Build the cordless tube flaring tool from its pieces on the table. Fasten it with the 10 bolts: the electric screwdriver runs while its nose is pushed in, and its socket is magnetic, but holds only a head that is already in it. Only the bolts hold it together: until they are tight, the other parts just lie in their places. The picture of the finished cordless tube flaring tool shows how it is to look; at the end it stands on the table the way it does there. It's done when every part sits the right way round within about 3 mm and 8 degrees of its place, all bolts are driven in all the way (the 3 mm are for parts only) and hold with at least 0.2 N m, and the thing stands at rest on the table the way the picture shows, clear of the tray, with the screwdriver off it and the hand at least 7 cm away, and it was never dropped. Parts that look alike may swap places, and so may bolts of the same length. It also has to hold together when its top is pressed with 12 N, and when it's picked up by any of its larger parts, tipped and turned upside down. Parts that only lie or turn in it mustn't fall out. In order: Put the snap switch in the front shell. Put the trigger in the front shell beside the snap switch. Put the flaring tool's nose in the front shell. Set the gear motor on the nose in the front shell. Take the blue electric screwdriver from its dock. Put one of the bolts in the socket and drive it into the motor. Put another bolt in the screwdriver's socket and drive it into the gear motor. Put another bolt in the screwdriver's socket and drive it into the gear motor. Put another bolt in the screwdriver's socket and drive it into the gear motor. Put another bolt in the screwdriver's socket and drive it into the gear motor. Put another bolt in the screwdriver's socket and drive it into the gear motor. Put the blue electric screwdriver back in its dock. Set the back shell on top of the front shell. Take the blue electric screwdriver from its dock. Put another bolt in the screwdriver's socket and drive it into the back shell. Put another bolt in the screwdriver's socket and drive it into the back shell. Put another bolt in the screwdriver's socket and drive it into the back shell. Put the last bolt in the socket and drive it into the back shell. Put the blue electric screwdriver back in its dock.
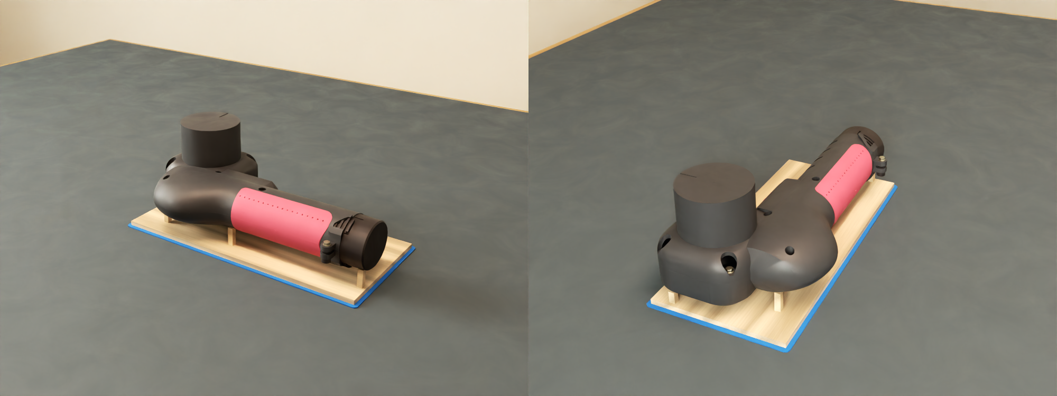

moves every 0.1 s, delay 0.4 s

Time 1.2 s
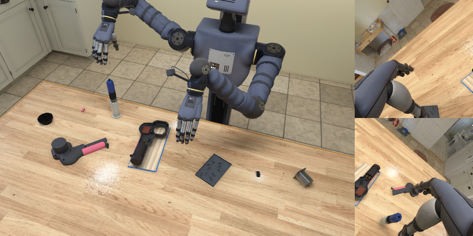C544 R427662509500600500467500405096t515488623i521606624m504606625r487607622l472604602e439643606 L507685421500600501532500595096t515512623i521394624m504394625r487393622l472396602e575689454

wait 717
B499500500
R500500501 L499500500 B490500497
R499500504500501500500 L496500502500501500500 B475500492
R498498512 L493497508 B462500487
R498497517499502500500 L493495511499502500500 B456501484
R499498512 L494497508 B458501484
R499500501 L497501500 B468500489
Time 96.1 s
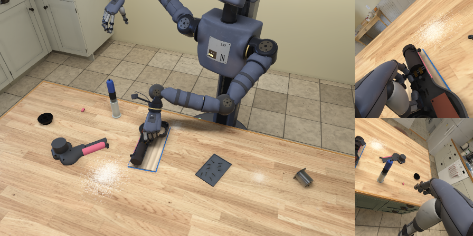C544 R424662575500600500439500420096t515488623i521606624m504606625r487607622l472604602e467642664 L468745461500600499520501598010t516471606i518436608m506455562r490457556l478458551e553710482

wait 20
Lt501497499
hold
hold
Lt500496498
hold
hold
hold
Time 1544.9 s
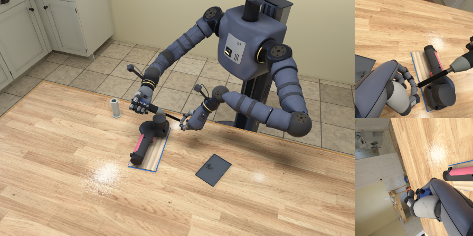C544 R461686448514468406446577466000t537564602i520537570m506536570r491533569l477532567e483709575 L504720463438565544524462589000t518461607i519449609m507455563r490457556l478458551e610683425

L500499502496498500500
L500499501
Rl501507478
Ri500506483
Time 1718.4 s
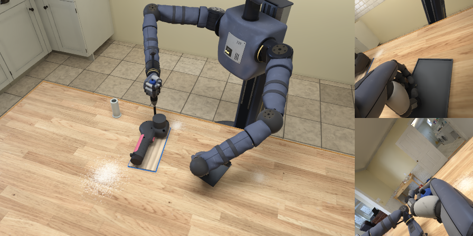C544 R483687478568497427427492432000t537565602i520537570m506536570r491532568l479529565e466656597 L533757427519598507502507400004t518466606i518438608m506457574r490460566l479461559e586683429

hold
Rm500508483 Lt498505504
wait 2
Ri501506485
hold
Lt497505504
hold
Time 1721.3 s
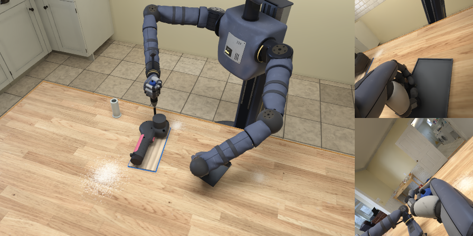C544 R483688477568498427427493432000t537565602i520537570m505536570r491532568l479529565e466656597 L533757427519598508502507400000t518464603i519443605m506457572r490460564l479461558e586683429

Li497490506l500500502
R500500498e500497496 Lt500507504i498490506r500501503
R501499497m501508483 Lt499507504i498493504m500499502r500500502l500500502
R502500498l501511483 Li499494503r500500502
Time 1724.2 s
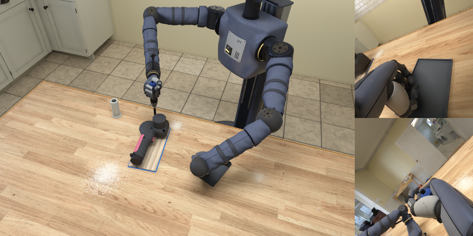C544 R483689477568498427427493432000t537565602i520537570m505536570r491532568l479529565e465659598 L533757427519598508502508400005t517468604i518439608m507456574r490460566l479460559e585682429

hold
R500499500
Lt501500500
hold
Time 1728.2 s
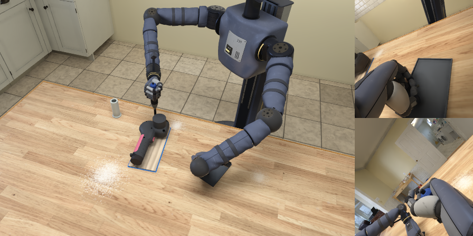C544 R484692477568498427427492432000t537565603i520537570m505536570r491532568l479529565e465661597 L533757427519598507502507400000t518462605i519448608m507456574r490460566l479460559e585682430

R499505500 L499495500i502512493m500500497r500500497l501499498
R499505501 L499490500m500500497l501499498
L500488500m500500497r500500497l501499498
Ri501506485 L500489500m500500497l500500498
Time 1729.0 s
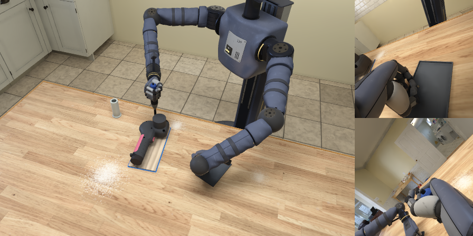C544 R484692477568499427427493432000t537565602i520537570m505536570r491532568l479529565e465661597 L533753427519598507502507400000t517462605i519450608m507456568r490460560l479459554e587680428

Rl500511483 Lm500499498
R498505500 Lr499499499l500499499
Lr500499499
hold
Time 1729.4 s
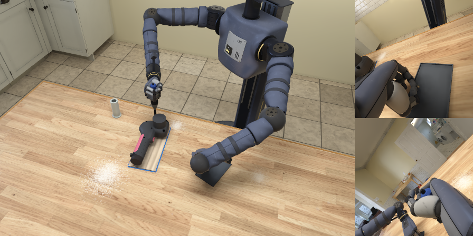C544 R484692477568499427427492432000t536565602i520537570m505536570r491532568l479529565e465661597 L533751427519598508502507400000t517462605i519450608m507456564r491459557l479459552e587680428

R499505500 Li502511492r500499499
Rm501508483
R499505501
Ri502506485
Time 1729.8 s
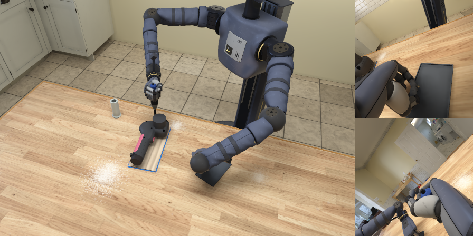C544 R484692477568499427427493432000t536565602i520537570m505536570r491532568l479529565e465661597 L533751427519598508502507400000t517462605i519450608m507455562r490458556l478458551e587680428

R499505500m500508483 Lr500499500
Lt503487492
R499505500
hold
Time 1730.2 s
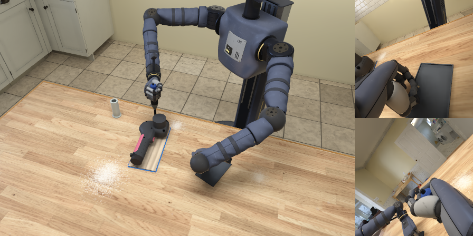C544 R484692477568499427427493432000t536565602i520537570m506536570r491532568l479529565e465661597 L533751427519598508502507400000t518461605i520450608m507455562r490457556l478458551e587680428

R498506500 Li502510493
Ri501506485
R499506500
hold
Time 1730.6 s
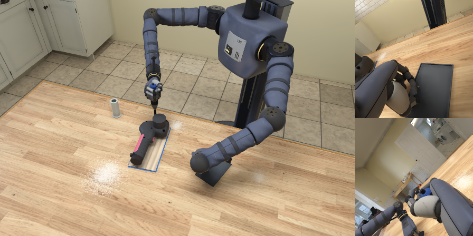C544 R484693477568499427427493432000t537565602i520537570m506536570r491532568l479529565e465661597 L533751427519598508502507400000t517461605i520450607m507455562r490457556l478458551e587680428

hold
R498505500l499510483
hold
Rt498508495
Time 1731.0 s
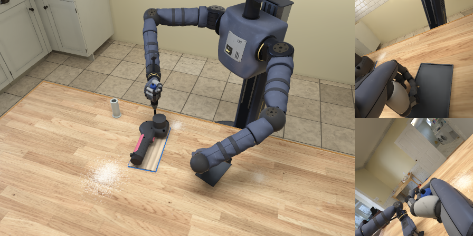C544 R484693477568499427427493432000t537565602i520537570m506536570r491532568l479529565e465662597 L533751427519598508502507400000t517461605i519450607m507455562r490457556l478458551e587680428

Rm499508483
R499506500i500506485
hold
Li502510494
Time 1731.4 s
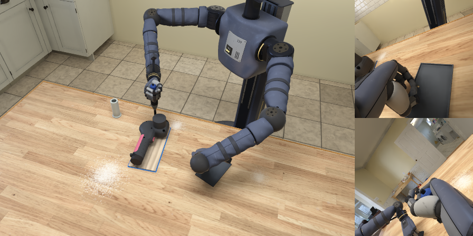C544 R484693477568499427427493432000t537565602i520537570m506536570r491532568l479529565e465662597 L533751427519598508502507400000t517461605i519450607m507455562r490457556l478458551e587680428

R498506501
Rm500508483
Rr499510478l500511483 Lt503487491
hold
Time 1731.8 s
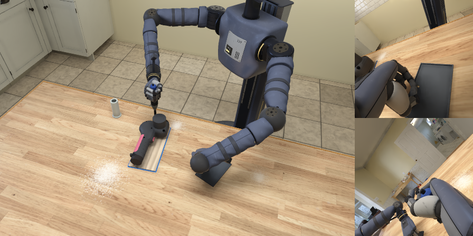C544 R484693477568499427427493432000t537565602i520537570m505536570r491532568l478529565e465662597 L533751427519598508502507400000t517461605i519450607m507455562r490457556l478458551e587680428

hold
R499505501
hold
R499506500t497509495i501506485
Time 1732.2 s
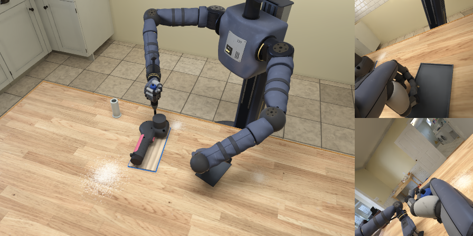C544 R484693477568499427427493432000t537565602i520537570m505536570r491532568l479529565e465662597 L533751427519598508502507400000t518461606i520450608m507455562r490457556l478458551e587680428

hold
hold
hold
R498506500
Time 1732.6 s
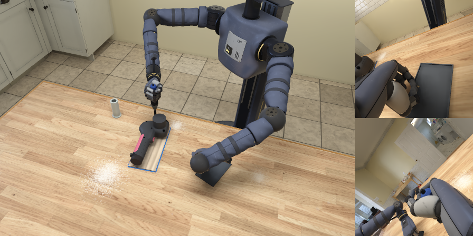C544 R484693477568499427427492432000t537565602i520537570m505536570r491532567l479529565e465662597 L533751427519598508502507400000t518461606i520450608m507455562r490457556l478458551e587680428

Rl500511484
hold
hold
hold
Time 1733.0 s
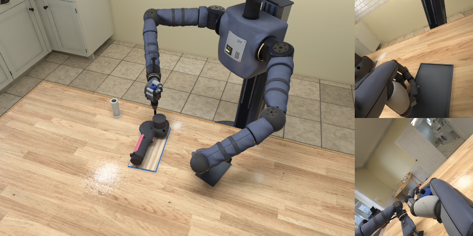C544 R484693477568499427427493432000t537565602i520537570m505536570r491532568l479529565e465662597 L533751427519598508502507400000t518461606i520450608m507455562r490457556l478458551e587680428

hold
Li502509494
hold
R498506501
hold
Rm500508483l499510484 Lt503486490
Rt496509494
hold
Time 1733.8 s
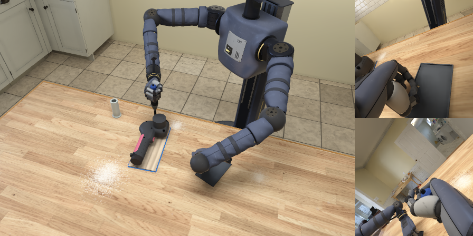C544 R484693477568499427427493432000t537565602i520537570m505536570r491532568l479529565e465662597 L533751427519598508502507400000t518461606i519450608m507455562r490457556l478458551e587680428

hold
hold
hold
hold
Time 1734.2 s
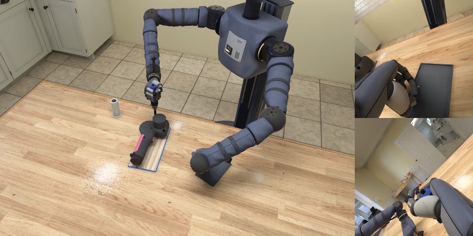C544 R484693477568499427427493432000t536565602i520537570m505536570r491532568l478529565e465662597 L533751427519598508502507400000t518461606i519450608m507455562r490457556l478458551e587680428

Li502509495
hold
hold
hold
Rt497508495 Lt503486490
Rl500511484
Ri502506485
Rt498508495
hold
hold
hold
Ri501506485
hold
hold
hold
hold
hold
Ri500506485
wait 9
Ri501506485
hold
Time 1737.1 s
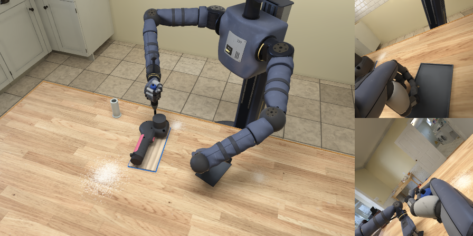C544 R484693477568499427427493432000t537565602i520537570m505536570r491532568l479529565e465662597 L533751427519598508502507400000t518461606i519450608m507455562r490457556l478458551e587680428

Rl499510484 Li502508496
Lt504486489
hold
Rt497508495 Lt503486489
hold
Lt499489495i503511492
Li503512491m500500501
Lt500488494
Lt500488493
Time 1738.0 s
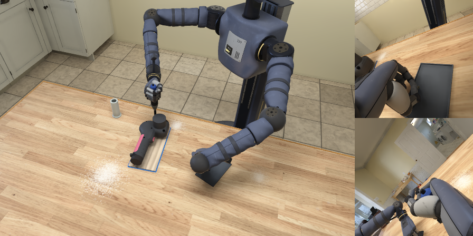C544 R484693477568499427427493432000t537565602i520537570m505536570r491532568l478529565e465662597 L533751427519598508502507400000t520460604i519450608m507455562r490457556l478458551e587680428

hold
hold
Rl500511484
Lm500500499
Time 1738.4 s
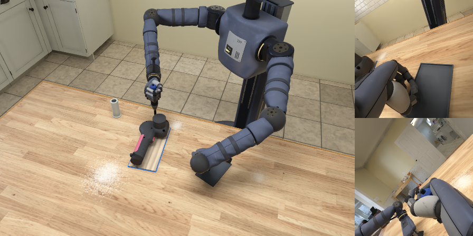C544 R484693477568499427427493432000t537565602i520537570m505536570r491532568l478529565e465662597 L533751427519598508502507400000t520459605i519450608m507455563r490457556l478458551e587680428

R498504500 L498500501500498499500
R499500500500500501500 L499500500500500500500
L500501499
hold
hold
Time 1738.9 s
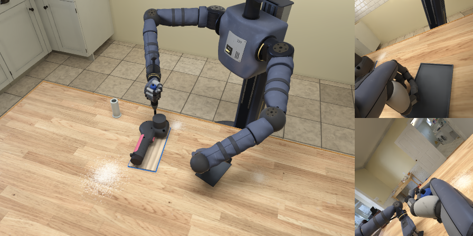C544 R484693477568499427427493432000t537565602i520537570m505536570r491532568l479529565e465662597 L533751427519598508503507400000t520459605i519450608m507455563r490457556l478458551e587680428

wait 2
Rt496509495
hold
Rr498510478
hold
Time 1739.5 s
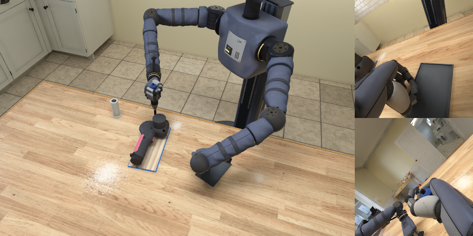C544 R484693477568499427427493432000t536565602i520537570m505536570r491532568l479529565e465662597 L533751427519598508502507400000t520459605i519450608m507455562r490457556l478458551e587680428

hold
hold
hold
Rr499510478
hold
hold
Rt497509495
hold
hold
Rt498509494
Ri502506485
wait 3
Rt497509494
hold
Ri501506485
Rl499510484
